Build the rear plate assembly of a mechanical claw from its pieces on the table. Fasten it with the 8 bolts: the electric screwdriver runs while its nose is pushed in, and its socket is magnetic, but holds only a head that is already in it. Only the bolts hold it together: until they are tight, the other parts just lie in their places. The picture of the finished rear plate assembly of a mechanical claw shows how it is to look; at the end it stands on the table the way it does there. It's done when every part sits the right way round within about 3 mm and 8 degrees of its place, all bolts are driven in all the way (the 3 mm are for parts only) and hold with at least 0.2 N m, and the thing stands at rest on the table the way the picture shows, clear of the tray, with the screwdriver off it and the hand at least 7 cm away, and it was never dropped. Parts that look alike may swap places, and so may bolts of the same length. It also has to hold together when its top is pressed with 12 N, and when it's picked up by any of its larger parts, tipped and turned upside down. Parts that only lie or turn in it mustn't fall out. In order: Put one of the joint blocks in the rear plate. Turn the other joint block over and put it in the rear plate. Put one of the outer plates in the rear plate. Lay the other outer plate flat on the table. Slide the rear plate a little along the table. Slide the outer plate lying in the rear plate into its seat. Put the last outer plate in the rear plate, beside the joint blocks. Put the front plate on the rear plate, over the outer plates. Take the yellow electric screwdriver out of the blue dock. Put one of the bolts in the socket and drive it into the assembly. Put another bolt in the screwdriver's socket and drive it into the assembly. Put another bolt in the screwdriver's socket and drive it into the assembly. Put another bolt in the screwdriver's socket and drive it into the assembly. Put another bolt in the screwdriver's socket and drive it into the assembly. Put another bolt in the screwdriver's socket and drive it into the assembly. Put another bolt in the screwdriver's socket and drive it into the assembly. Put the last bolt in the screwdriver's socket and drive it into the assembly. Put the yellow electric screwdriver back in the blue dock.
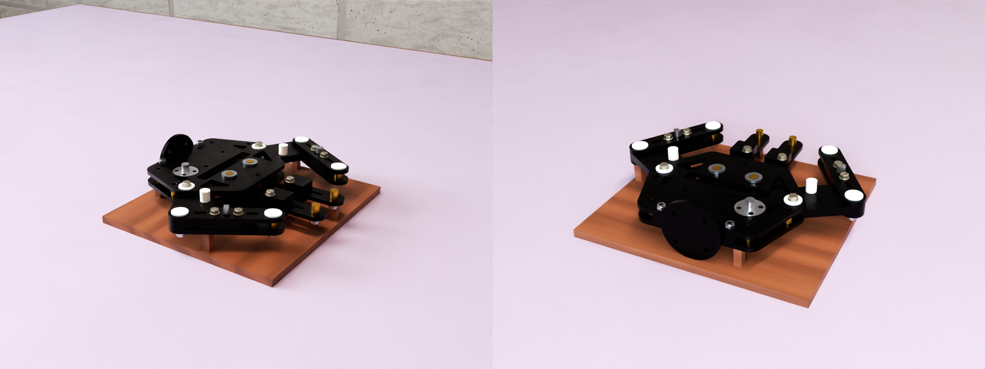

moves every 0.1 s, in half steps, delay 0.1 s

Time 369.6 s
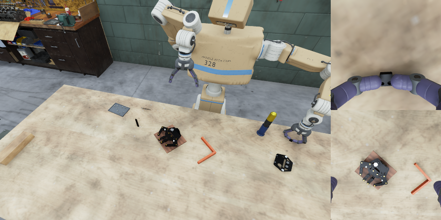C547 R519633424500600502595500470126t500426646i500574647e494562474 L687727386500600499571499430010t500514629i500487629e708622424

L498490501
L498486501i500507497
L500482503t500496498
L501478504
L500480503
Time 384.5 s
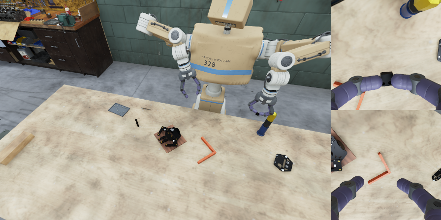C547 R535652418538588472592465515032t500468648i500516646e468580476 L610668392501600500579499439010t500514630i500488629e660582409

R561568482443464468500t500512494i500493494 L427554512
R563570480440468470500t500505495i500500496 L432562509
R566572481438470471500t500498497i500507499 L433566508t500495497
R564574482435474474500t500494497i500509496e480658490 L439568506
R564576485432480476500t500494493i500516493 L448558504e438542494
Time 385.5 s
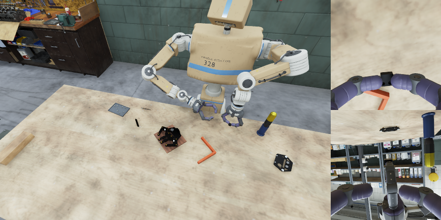C547 R570688406580512441560492579029t500475632i500521630e471652469 L586691394500600499579499439010t500514630i500488629e634596404

R558526471475500494500t500500501i500499500 L502496503
R553512470485500496500t500507495
R544504472t500507494
R538500474
R524498482500502500500 L501498502
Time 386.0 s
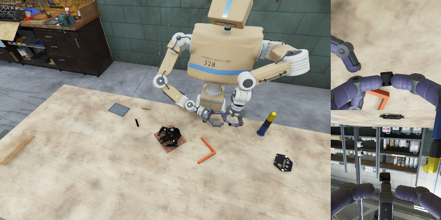C547 R582692399580502440560500580024t500479631i500519630e484661465 L586691394500600499579499439010t500514630i500488629e634596404

R512498493
hold
hold
hold
hold
Li500506498
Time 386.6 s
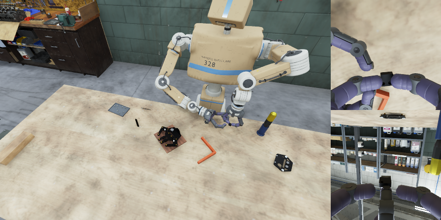C547 R584692397580502440560500580024t500480630i500520630e487662464 L586691394500600499579499439010t500514630i500488629e634596404

hold
hold
hold
Li500507496
hold
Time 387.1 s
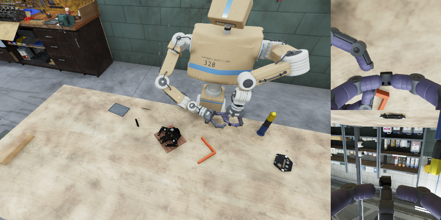C547 R584692397580502440560500580024t500480630i500520630e487662464 L586691394500600499579499439009t500514630i500488630e634596404

hold
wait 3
Lt500496498
hold
hold
hold
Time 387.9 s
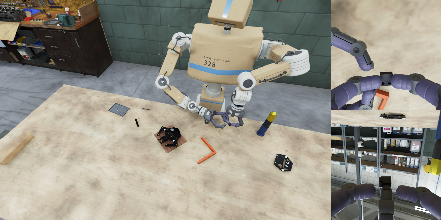C547 R584692397580502440560500580024t500480630i500520630e487662464 L586691394500600499579499439009t500514630i500488630e634596404

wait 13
Li500507496
hold
hold
hold
hold
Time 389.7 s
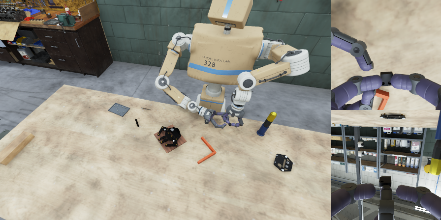C547 R584692397580502440560500580024t500480630i500520630e487662464 L586691394500600499579499439009t500514630i500488630e634596404

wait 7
R503496500
R512498493
R523498488
R525498486
R519496488
R511496494
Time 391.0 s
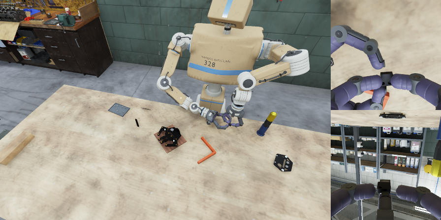C547 R588692394580501440560500580024t500480630i500520630e491663462 L586691394500600499579499439009t500514630i500488630e634596404

hold
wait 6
Ri500499500
Rt500502499i500496499
Rt500504498i500493497
Rt500505498i500493497
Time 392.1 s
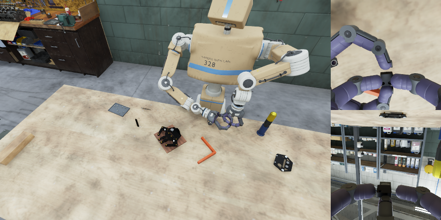C547 R589692394580502440560500580020t500481629i500518630e492663462 L586691394500600499579499439009t500514630i500488630e634596404

Rt500504499i500495498 Lt500496498
Rt500504499
Ri500497500
Rt500504499i500496500 Li500507496
Rt500504499i500496499
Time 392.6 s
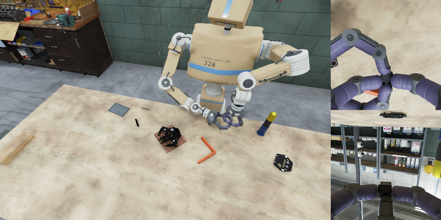C547 R589692394580502440560500580013t500484629i500514628e492663462 L586691394500600499579499439009t500514630i500488630e634596404

Rt500505498i500495498
Rt500505498
hold
Ri500495498
hold
hold
hold
hold
hold
hold
hold
hold
Lt500495497
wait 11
Lt500497498i500504498
Lt500499500i500501500
Lt500502500i500498500
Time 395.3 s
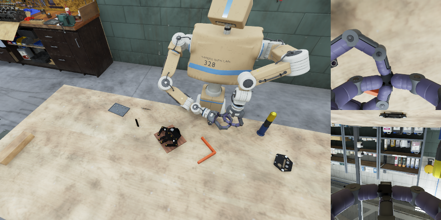C547 R589692394580502440560500580012t500484629i500513629e492663462 L586691394500600499579499439009t500514630i500488630e634596404

hold
hold
hold
Lt500503500i500496501
Li500496501
Li500496501
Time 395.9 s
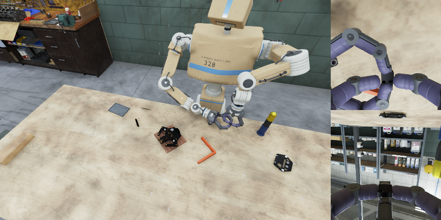C547 R589692394580502440560500580012t500485629i500513629e492663462 L586691394500600499579499439017t500518630i500484630e634596404

hold
L501488502
L502470503
L502448503
Ri500494497 L506426501
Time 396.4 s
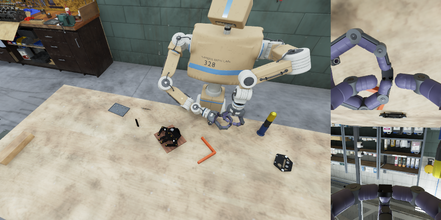C547 R589692394580502440560500580012t500485629i500513629e492663462 L586686394500600499579499439020t500519630i500482631e636593405

R500496503506500495500 L520420497
R498498501522500483500 L549432488
R501498502540500470500e502506506 L573452480
R501496502558500457500 L583466478
R501496502570500447500 L577476480
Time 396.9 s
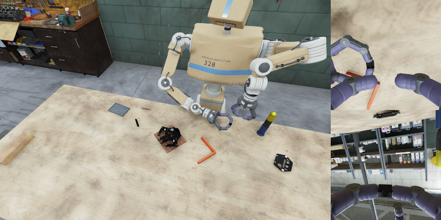C547 R589691394580502440557467575012t500485629i500513629e492664463 L599671390500600499579500439020t500519630i500482631e650584407

R500498503577500442500 L558484484
R500498503578500441500e502518516 L536490491
R500498503578500441500
R498496501577500440500 L504496502
R498496501577500440500
